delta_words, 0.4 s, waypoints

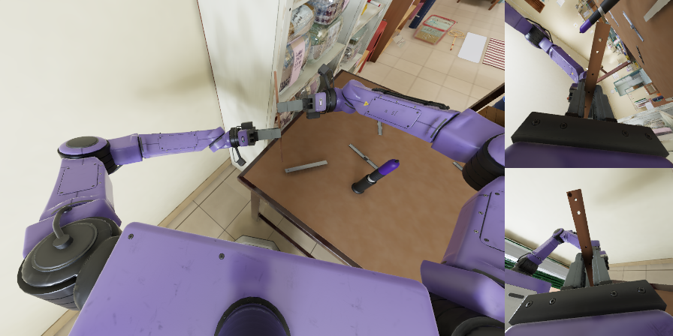R 90 380 425, -98 18 -1, 11 64 76, 18. L 82 441 374, 99 -17 1, 11 65 76, 18. Base. Camera 640, 0 88 48, 100 0 0

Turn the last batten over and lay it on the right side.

R right 2 up 1 near 1 tipaway 0 open 22 L left 1 tipaway 0 close 18 B500500499
